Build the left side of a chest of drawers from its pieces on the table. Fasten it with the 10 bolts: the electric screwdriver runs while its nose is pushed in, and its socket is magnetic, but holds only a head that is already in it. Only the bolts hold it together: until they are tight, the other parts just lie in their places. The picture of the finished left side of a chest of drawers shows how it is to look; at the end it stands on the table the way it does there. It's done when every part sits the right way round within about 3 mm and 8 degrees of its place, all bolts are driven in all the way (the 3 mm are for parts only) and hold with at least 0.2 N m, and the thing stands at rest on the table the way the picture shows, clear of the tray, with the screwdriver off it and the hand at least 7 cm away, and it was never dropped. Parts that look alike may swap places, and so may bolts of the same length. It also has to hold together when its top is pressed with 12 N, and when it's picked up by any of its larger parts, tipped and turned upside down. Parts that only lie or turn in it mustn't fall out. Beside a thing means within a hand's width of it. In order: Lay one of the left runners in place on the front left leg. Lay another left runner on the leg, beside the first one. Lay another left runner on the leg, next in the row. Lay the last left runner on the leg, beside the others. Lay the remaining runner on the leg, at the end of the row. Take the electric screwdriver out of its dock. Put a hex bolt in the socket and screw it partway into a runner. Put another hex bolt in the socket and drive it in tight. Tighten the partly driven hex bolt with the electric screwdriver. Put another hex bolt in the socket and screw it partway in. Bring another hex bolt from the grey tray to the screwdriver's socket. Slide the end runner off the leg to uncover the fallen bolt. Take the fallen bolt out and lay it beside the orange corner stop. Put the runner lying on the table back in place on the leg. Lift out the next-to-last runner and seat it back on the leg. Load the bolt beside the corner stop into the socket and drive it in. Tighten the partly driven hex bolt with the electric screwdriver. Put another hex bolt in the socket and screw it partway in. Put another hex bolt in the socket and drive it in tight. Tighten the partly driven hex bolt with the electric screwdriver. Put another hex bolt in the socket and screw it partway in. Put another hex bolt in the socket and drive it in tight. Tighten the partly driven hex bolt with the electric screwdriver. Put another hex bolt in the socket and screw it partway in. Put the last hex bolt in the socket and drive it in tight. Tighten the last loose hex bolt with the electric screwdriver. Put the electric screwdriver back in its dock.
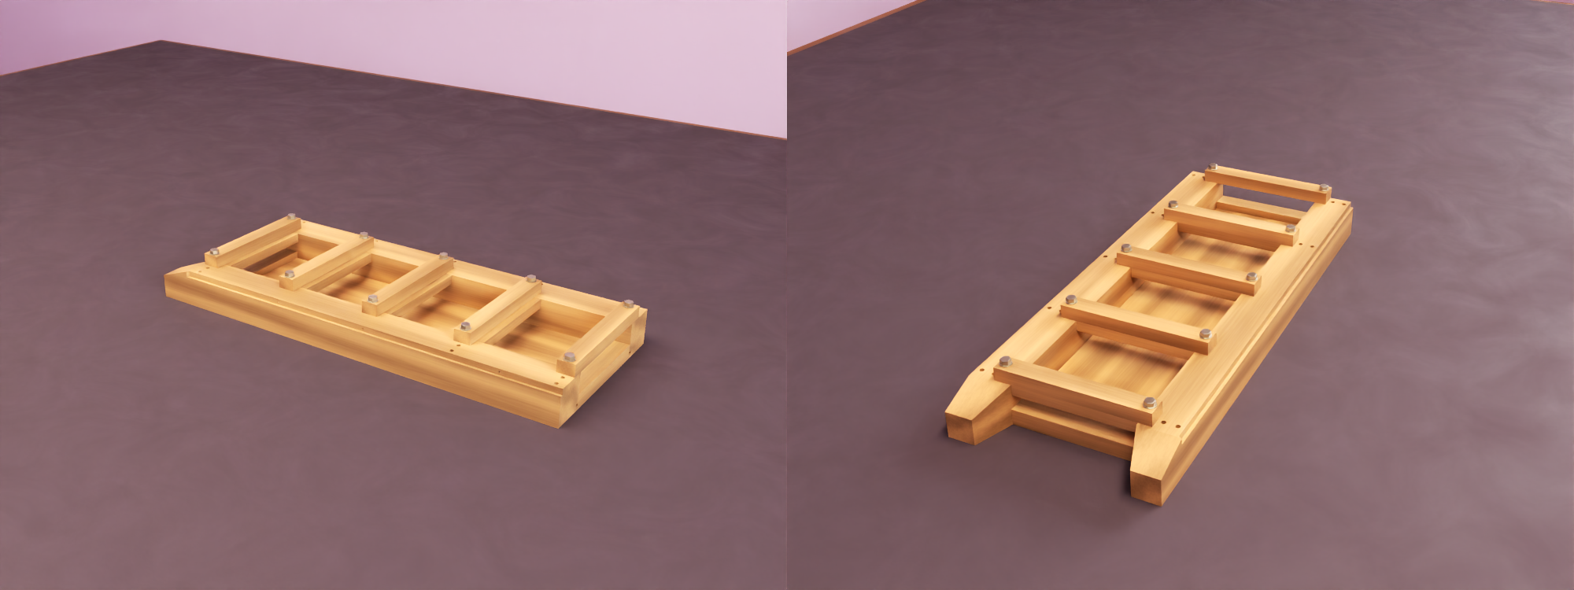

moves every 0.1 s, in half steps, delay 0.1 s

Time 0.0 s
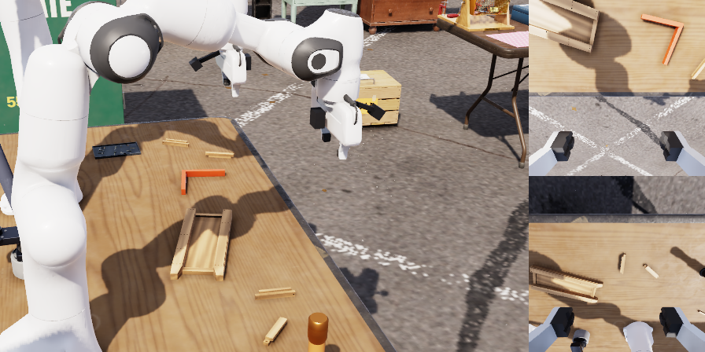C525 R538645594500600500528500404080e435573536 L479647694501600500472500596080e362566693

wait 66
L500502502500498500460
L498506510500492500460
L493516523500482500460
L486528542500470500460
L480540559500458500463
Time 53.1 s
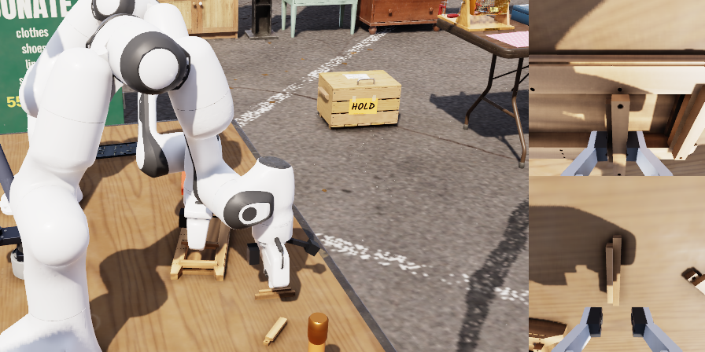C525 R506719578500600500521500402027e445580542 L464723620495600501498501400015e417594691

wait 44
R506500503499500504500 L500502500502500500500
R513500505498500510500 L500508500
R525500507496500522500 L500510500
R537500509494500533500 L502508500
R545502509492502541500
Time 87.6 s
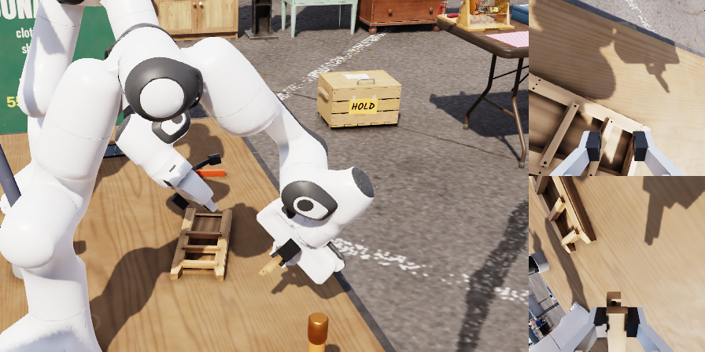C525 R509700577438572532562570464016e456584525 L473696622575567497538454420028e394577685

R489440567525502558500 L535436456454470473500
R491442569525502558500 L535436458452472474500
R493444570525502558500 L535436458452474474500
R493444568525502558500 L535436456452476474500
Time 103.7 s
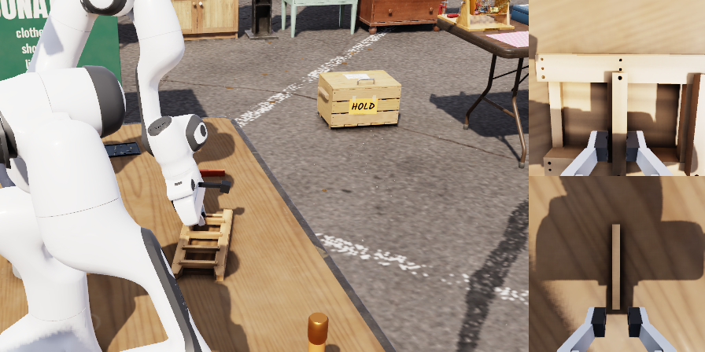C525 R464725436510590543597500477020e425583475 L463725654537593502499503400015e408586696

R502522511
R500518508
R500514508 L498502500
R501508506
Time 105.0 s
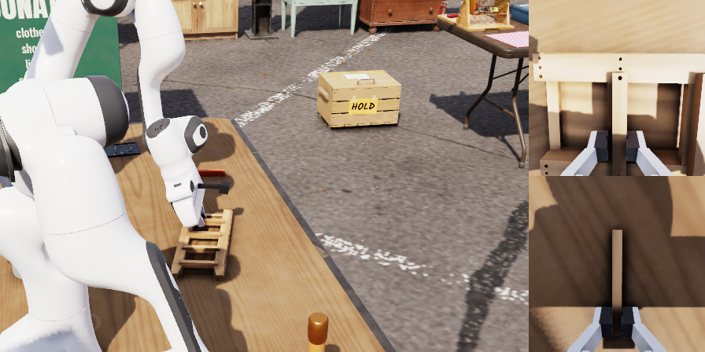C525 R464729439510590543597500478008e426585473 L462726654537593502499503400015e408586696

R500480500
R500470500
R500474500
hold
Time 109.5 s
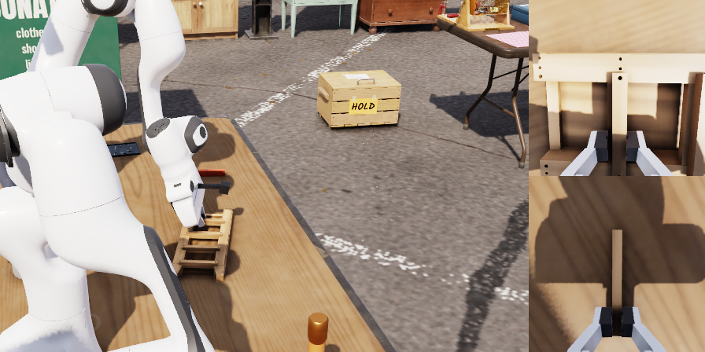C525 R464724439510590543597500478008e424582477 L462726654537593502499503400015e408586696

R500496500
R500490500
R503476505
R508460512502500502500
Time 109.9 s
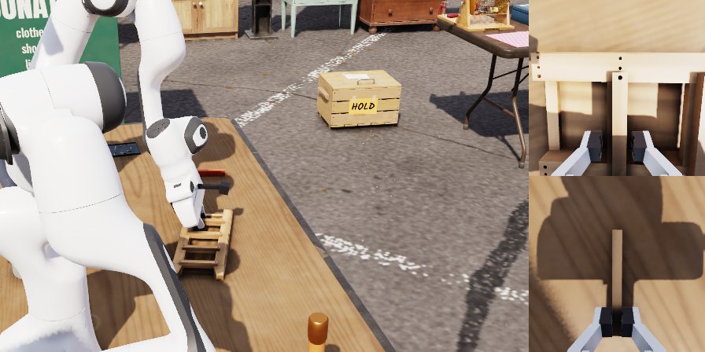C525 R464722439510590543597500477008e424581479 L462726654537593502499503400026e408586696

R515444519503500507500
R519430528506502511500
R522420535506502511500
R525412539506502513500
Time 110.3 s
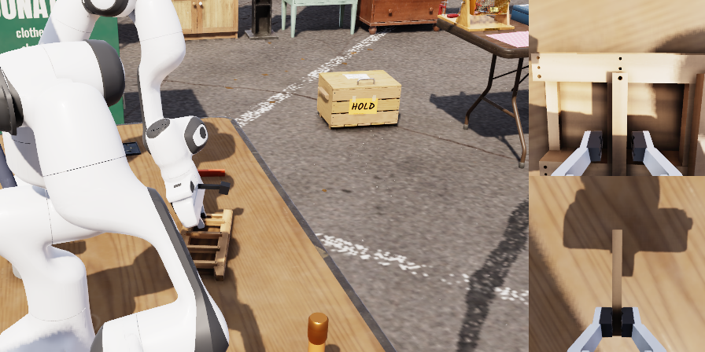C525 R468707445505589545597507476008e422574490 L462726654537593502499503400026e408586696

R528410544508502514500
R530410545508502514500
R528410544508502514500
R528408544509502516500
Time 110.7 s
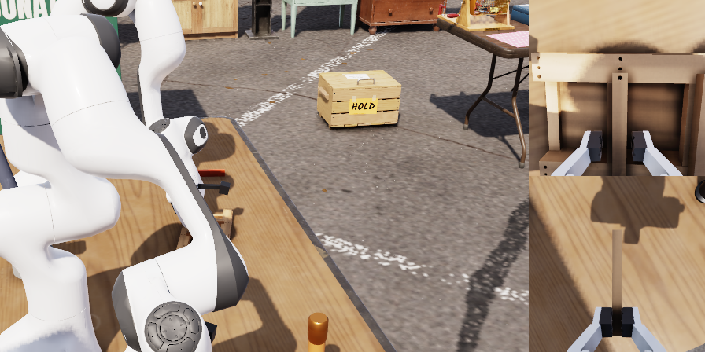C525 R474688454496587548595518475008e418569505 L462726654537593502499503400026e408586696

R529412548509504516500
R530418555509504518500
R531422561510504520500
R532428567510504522500
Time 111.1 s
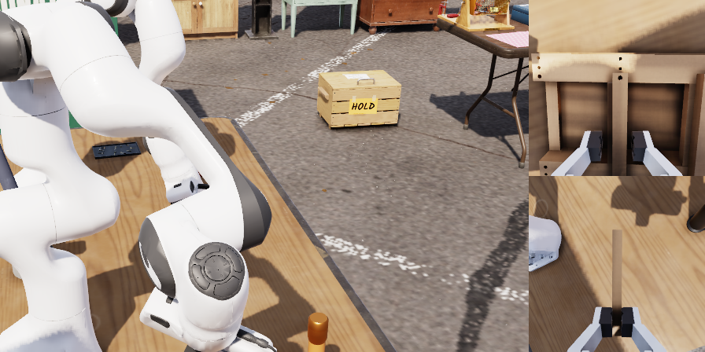C525 R480670466487584553591532473008e415567514 L462726654537593502499503400026e408586696

R531434573510504524500
R532440577511504527500
R531446581511504527500 L500496500
R530456589511504529500 L500490500
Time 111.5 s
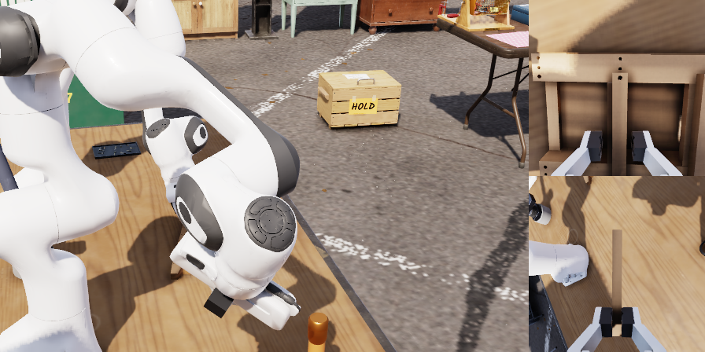C525 R487657482473576559582550472008e415567518 L462726654537593502499503400026e408586696

R528466595512504531500 L503480496
R528476597512504533500 L505472493498498500500
R526482599512504533500 L516460489495494503505
R523486604510502532500 L532452484491488506500
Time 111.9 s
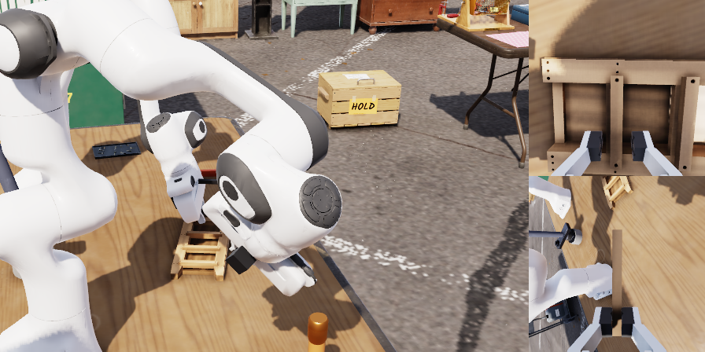C525 R492651503458564565566570474008e419567517 L464720652536593502501501400026e404582695

R520492606510502532500 L548450473486482510500e485490513
R521500604508504532500 L561454461481476515497
R519506601508504534500 L572454453478472518500
R515510601508502534500 L577452450476470518500
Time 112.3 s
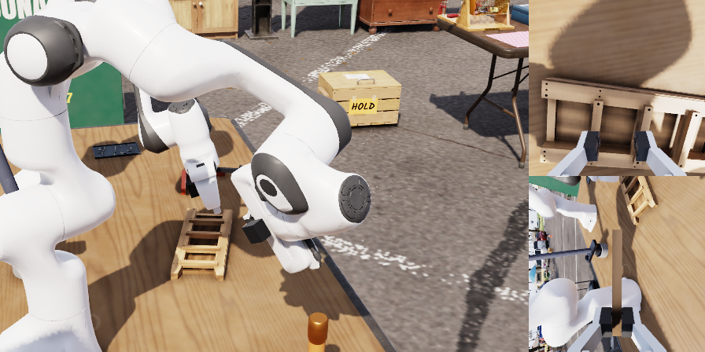C525 R496650525445549568546585476008e425569515 L477709645526596495518490402028e403582699

R511514600508502532500 L575450449476466520500
R511520602508502530500e541516475 L572446445477464524500
R509524600506500530500 L566444442476462528500
R506528597506500530500 L558442442478460530500
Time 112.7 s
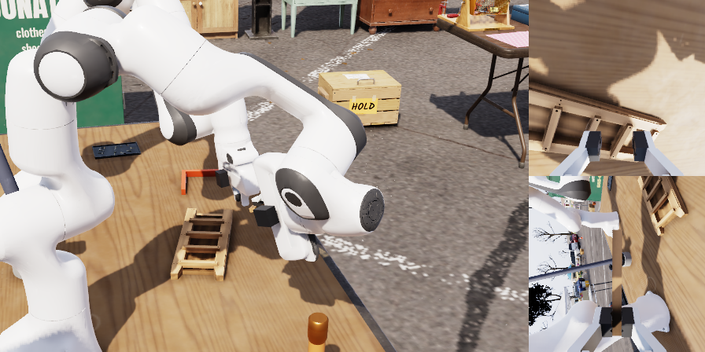C525 R498654547436532570525595480008e434572510 L492698633511598483546480413028e409588704

R500532596507502528500 L547442444479458533500
R498536593505502527500 L537438446479458533500
R496538593505500525500 L526438452481458535500
R492540594505500525500 L514434458484458540500
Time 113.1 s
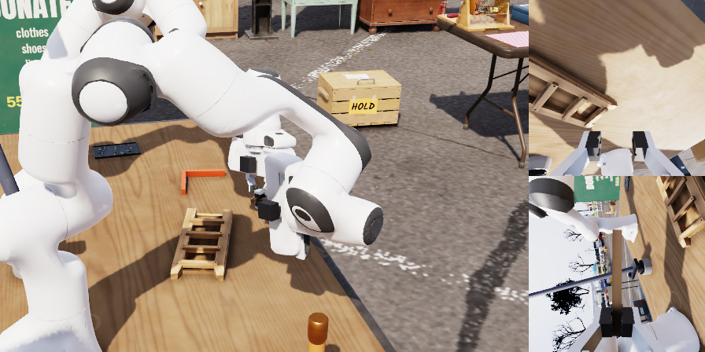C525 R498661567430515570505598483008e446578507 L501685622494595470575484436028e415593703

R487542597503500525500 L503436464486458542500
R483544599504498523500 L492436470488460542500e507510503
R483542590504498521500 L485450473490466539500
R483536576502500519500 L483466474494472533500
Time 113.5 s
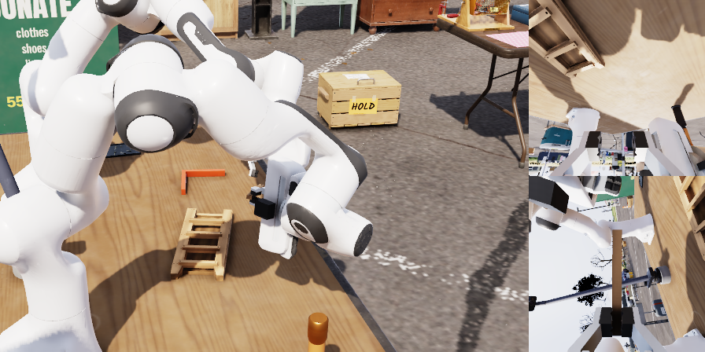C525 R494670587427500568487598486008e459588507 L499672615477587457592506462028e416595703

R487526559501500515500 L480488476495482524500
R490518539502500511500 L482510476497490514500
R496512522e515516497 L484526477498496508500
R498506508500502502500 L485532481
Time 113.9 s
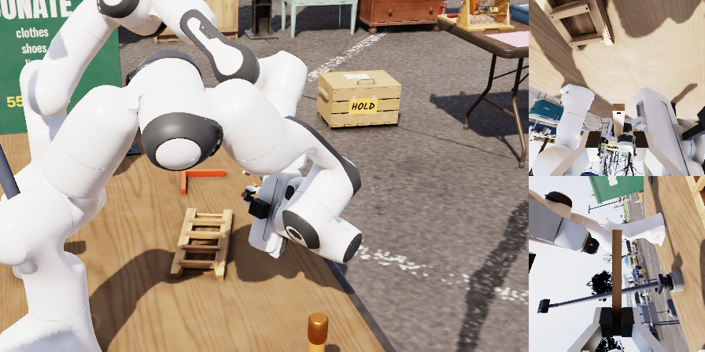C525 R492674596427493568479597487008e464593509 L495673610470583452594518471028e418597702

L490526486
R500500500 L494518489
L495512493
hold
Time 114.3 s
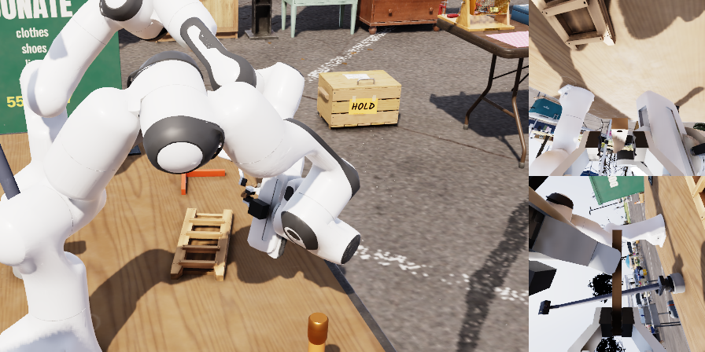C525 R492674597427494568479597486008e464593508 L494677607470582452594518471028e419598701

L500502500500500500472
L500500500
hold
hold
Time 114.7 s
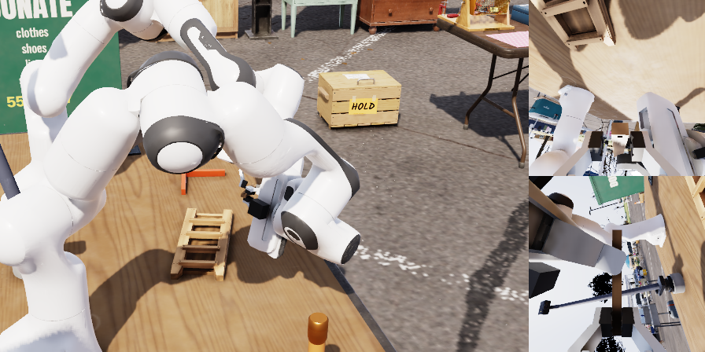C525 R492674597427494568479597486008e464593508 L494677607470582452594518471012e419598701

R502500500500500500500
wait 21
R500500498500500500520 L500500500500500500500
hold
R502500498 L500498500
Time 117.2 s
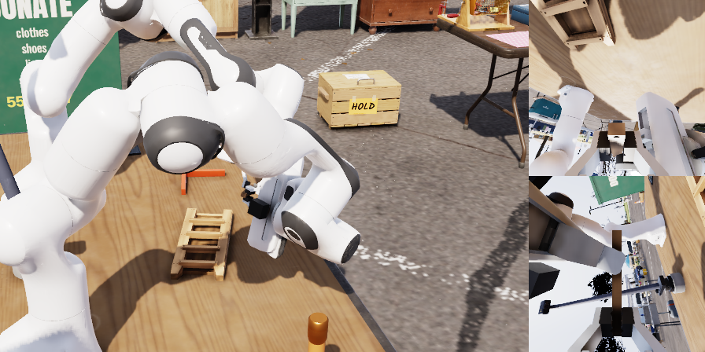C525 R492674597427494568479597486008e464593508 L494677607470583452594518472011e419598701

R505500495
R511500488
R521502478
R529502467494500499528 L499504504502496500500
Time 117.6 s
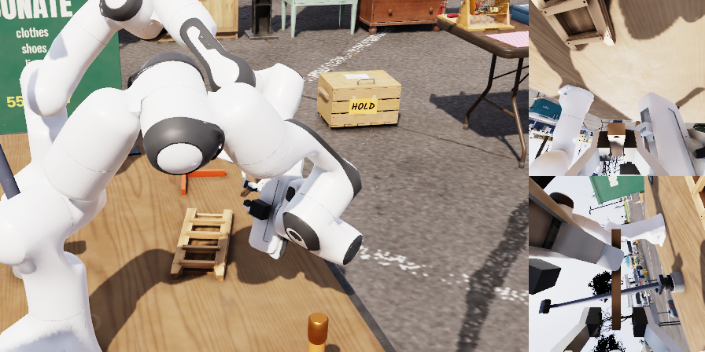C525 R493674595427494568479597486028e465594507 L494677607470583452594518472011e419598701

R534500452484500499500 L494508511506492501500
R538498438472500497500 L487516524512482500500
R541498426460502494500 L478526541518472501500
R541496416451504492500 L471536555522460502500
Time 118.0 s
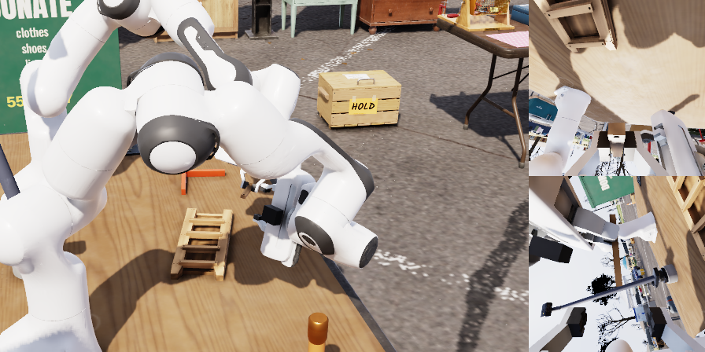C525 R501675583427505568480594472056e461590507 L492680611474585455596520483011e415593702

R542494408445506491500 L468544569526450501500
R541492406443510491500 L463546574527446499500
R539492404443512489500 L463544576525444499500
R535494401443514489500 L461544576523442498500
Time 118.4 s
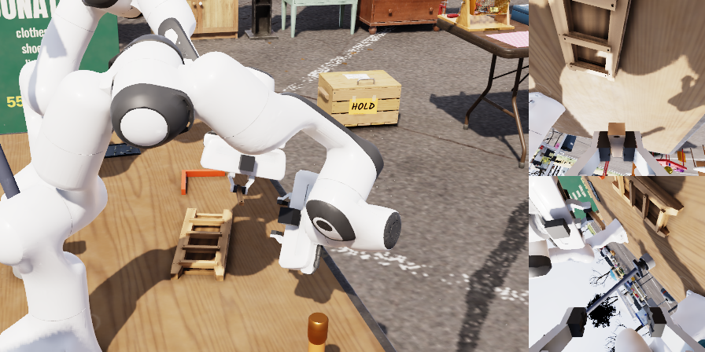C525 R510673563433537564482576438056e451581509 L485689625489592463595521523011e403582699

R532496400443518487500 L459544574521442496500
R528496399446520485500 L458546571520442494500
R526494399446522485500 L461546574516442491500
R522494398448526484500 L465548577512442490500
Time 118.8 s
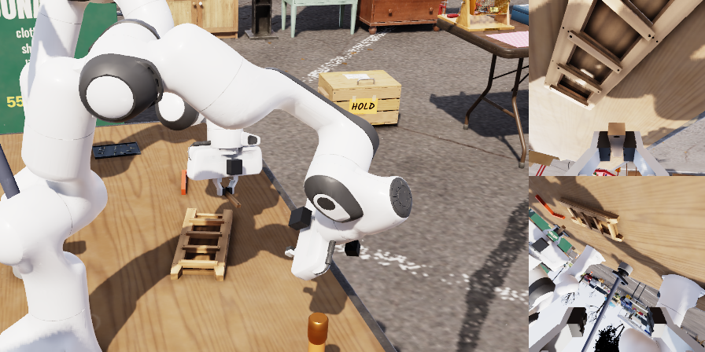C525 R517672542446566552477547415056e441575512 L476699642506597475575512565011e394576694

R517492399450528482500 L467546577511440488500
R514494405455528481500 L468542569509444487500
R511496421463524483500 L473534556504454489500
R509496432470520484500 L475530546502462490500
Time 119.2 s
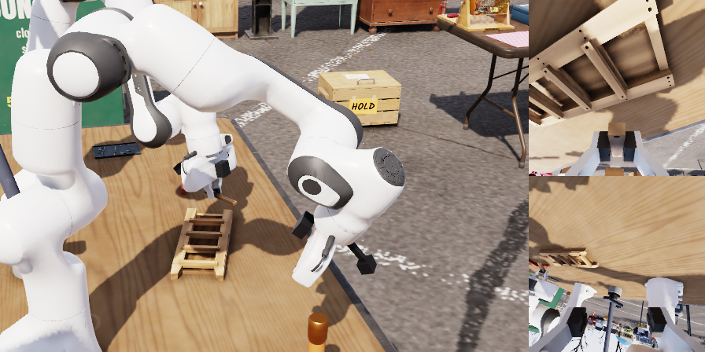C525 R521671521465587534462520410056e432571515 L469708657522597487541503591011e392575689

R507496432472520484500 L476530542502466490500
R510494416467526479500 L474538542500464488500
R512496405462532474500 L475544544501464486500
R510498408466532475500 L481542535502472488500
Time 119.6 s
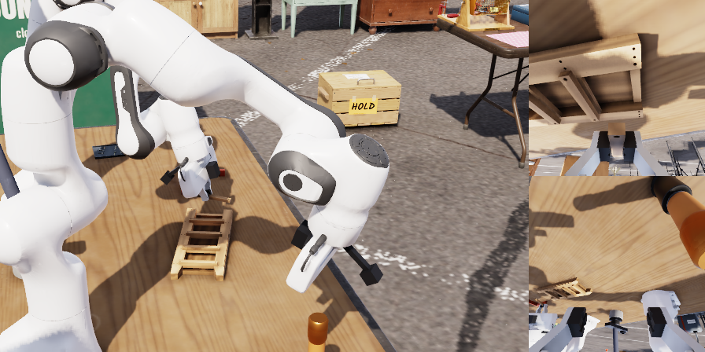C525 R523669504482597519447506415056e425569517 L463715667532594494514502599011e395578679

R505504422472528476500 L490536522502484492500
R505512444479520482500 L496528509501492496500
R505516464486514487500 L498518500
R503520482491506492500
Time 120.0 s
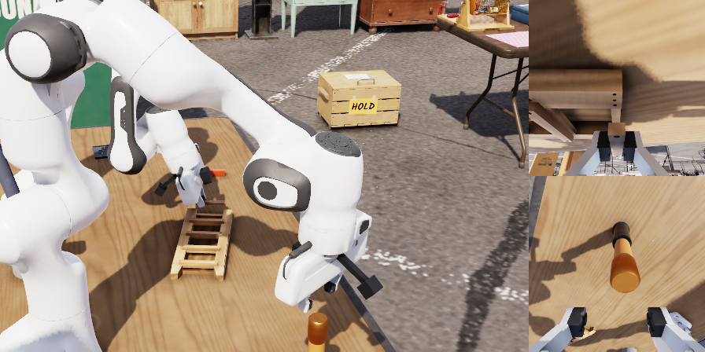C525 R524670489498600503432501426056e422568518 L461722671538593498503501600011e401583674

R499516496 L500504498
R500510502
R500502500500500500500 L500500500
R500500500
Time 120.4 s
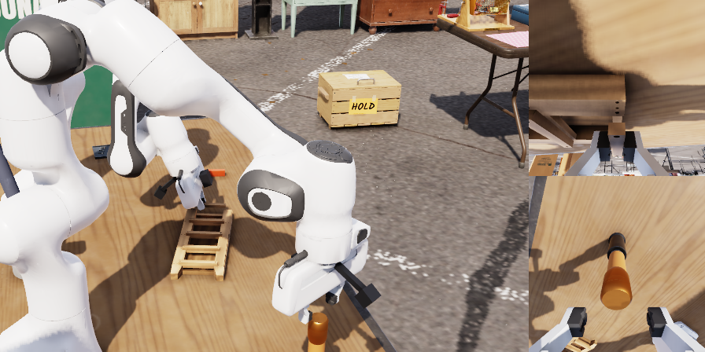C525 R525673488501600500431501428056e422568517 L461722670537593498503501600011e401583674

hold
hold
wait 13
L502506500
L502512500500500502500
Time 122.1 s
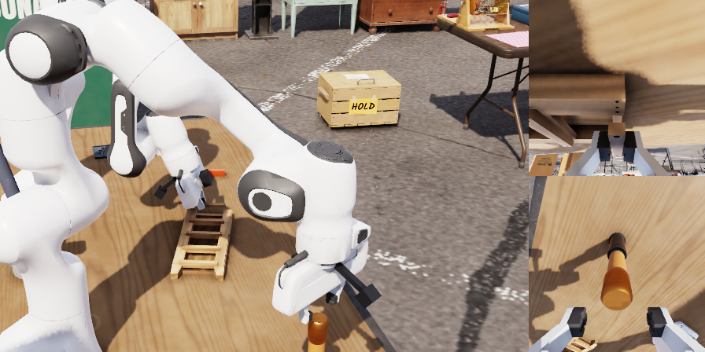C525 R525673488501600500431501428056e422568517 L461723670537593498503501600011e401584674

L502512500
L502510500
L500508500
L500506500
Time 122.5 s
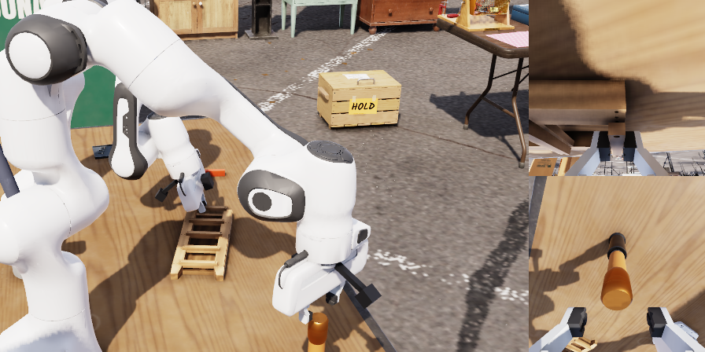C525 R525673488501600500431501428056e422568517 L461725671537593498503501600011e403585673

hold
L498502500
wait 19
L500502500500500500515
hold
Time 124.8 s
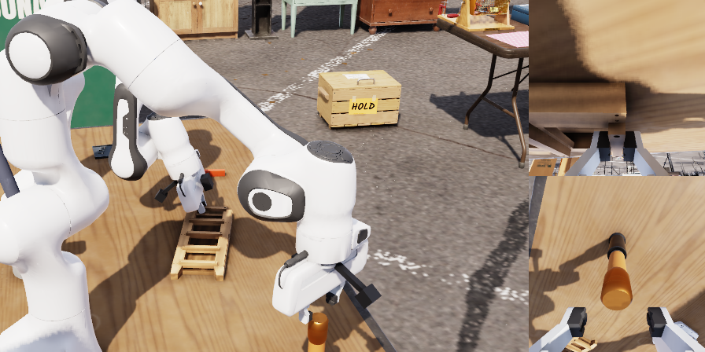C525 R525673488501600500431501428056e422568517 L461725671537593498503501600011e404586673

L500500500
L500494500
L502482502500498500500
L502472509
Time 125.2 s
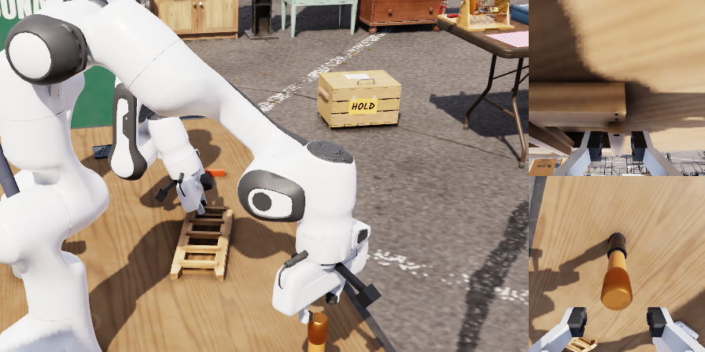C525 R525673488501600500431501428056e422568517 L461724671536593498503501600026e402584674

L504468523498492502484
L502472543495486503500
L501478567493480505500
L499488589489472506500
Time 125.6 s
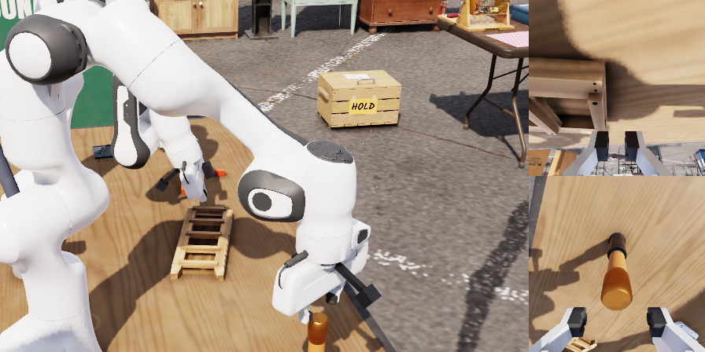C525 R525673488501600500431501428056e422568517 L461718680535594499493504600010e397579682

L496496603488468508500
L494498607488466508500
L490498606488466508500
L486500603488466508500
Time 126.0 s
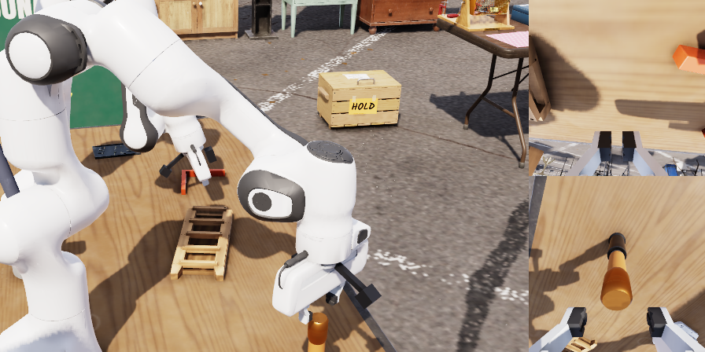C525 R525673488501600500431501428056e422568517 L460717702530595499468511594010e396577699

L480500602488466508500
L474496603490466508500
L466494603491464506500
L460496600491464506500
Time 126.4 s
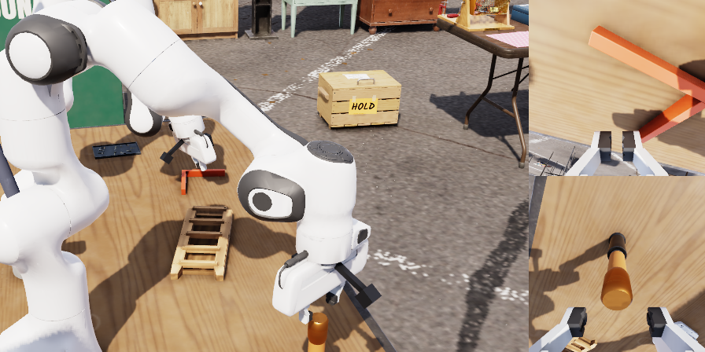C525 R525673487500600500431501428056e422568517 L454716724525597500444515582010e388576715

L455500597490464508500
L451498596492464509500
L443498593493464507500
L436498587493464507500
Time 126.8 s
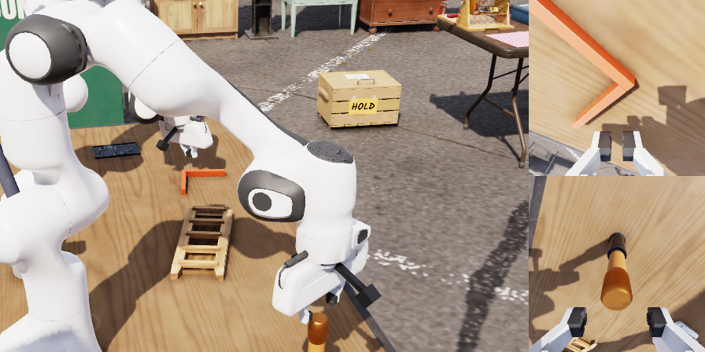C525 R525673488500600500431501428056e422568517 L444716744520598500424515563010e377576725

L429500584493462507500
L425500581495462507500
L422500579496462509500
L422496577496462509500
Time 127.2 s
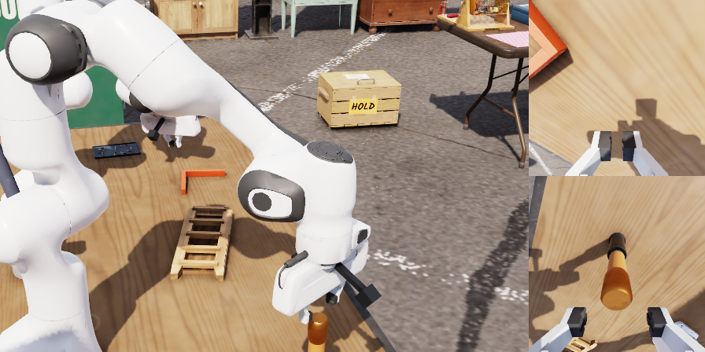C525 R525673487501600500431501428056e422568517 L428716762514599500409513538010e369575728

L419494572497462507500
L416496565497462507500
L413498559498462510500
L411496552498462510500e476494495
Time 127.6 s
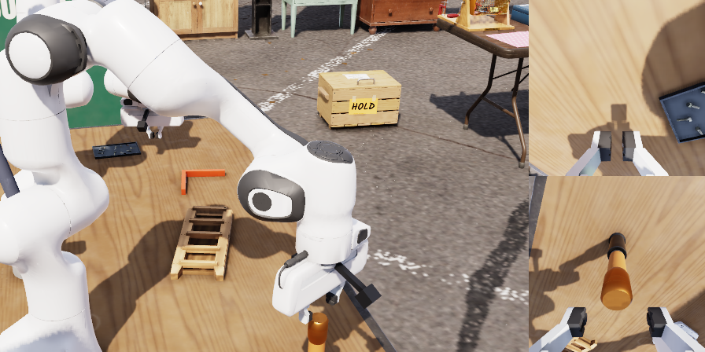C525 R525673487501600500431501428056e422568517 L410716776509600500401509511010e364574727

L405496547498462508500
L398498541498462508500
L404500532500464508500
L415498526500468508500
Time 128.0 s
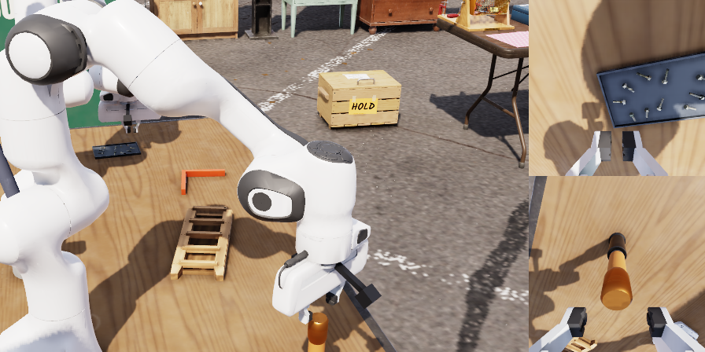C525 R525673487501600500431501428056e422568517 L389715785503600500402503482010e359573726

L435498522501474506500
L454498516501482504500
L474498507
L489498502500498502500
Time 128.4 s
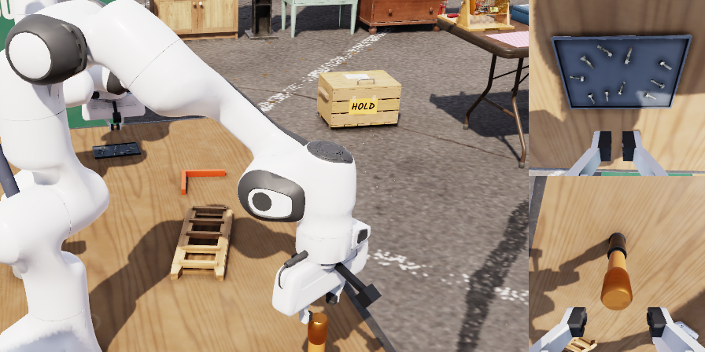C525 R525673488501600500431501428056e422568517 L378715788500600501405501469010e357572725

hold
hold
hold
hold
hold
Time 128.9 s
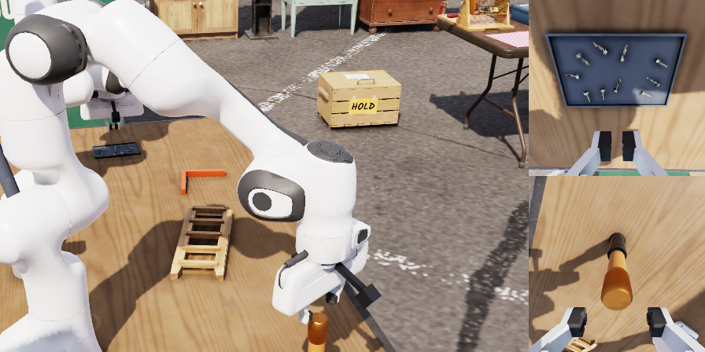C525 R525673488501600500431501428056e422568517 L378715788500600501405500469010e357572725

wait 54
R500510500 L500500500500502500500
R500524500 L500500500500510500500
R498538500 L500500498500522500500
R500542500 L502500498500534500500
